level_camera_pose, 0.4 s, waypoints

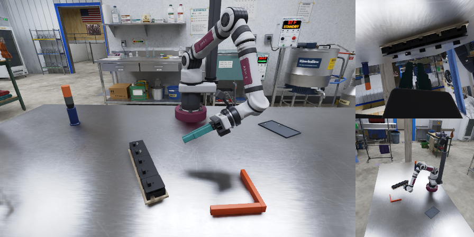R 25 287 496, -90 42 -13, 2 -25 -97, 6. Camera 1137, 0 40 92, 100 1 0
R506572374410542487502475403006

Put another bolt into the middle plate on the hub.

R485573367409527469529489405000
